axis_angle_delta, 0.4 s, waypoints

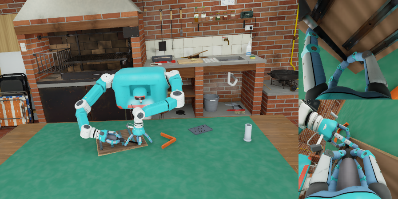R 542 -85 821, -12 94 -33, -10 -34 -93, 22, tips 0 -16 123, 16 0 123, 0 19 122, -19 0 123. L 521 42 774, 3 -9 -100, -92 -39 0, 0, tips 0 6 110, 87 0 116, 0 -6 110, -87 0 116. Base. Camera 1813 335 1543, -93 -14 -33, -13 99 -7

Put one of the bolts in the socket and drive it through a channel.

right position: -0.3 0.1 0.0; rotation: -0.16 0.91 -0.38 12.0; gripper: 0.8; thumb: -0.2 1.6 -0.9; index: -1.9 0.9 -1.0; middle: -0.8 -3.1 -2.2; ring: 3.3 0.7 -2.2
left position: 0.0 -0.1 -0.1; rotation: 0.00 -0.14 -0.99 0.1; thumb: 0.0 -0.1 -0.1; index: 0.0 0.0 0.0; middle: 0.0 0.2 -0.1; ring: 0.1 0.0 0.1
base: 0.0 0.0 0.0
